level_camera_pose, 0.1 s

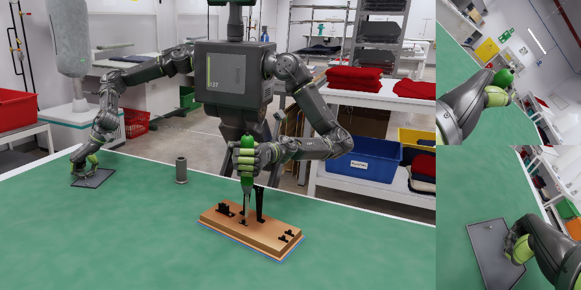R -472 560 1116, 0 100 0, -88 0 -48, 0, tips 17 39 106, 19 51 108, 7 44 73, -10 40 65, -22 39 59. L 16 321 786, -99 -6 -16, -16 13 98, 0, tips 35 -63 103, 20 -36 70, 5 -34 70, -9 -31 65, -21 -30 63. Base. Camera 562, 0 36 93, 100 -1 0
R382640529500600500412500452000t500500500i500500500m500500500r500500500l500500500 L504580447401494484484513598000t500500500i500500500m500500500r500500500l500500500 B500500500

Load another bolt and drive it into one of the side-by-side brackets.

R383640529500600500412500452000t500502499i500498499m500500497r500500498l500500498 L504580447401495484484513598000t499498498i501492486m500489488r498487488l500490485
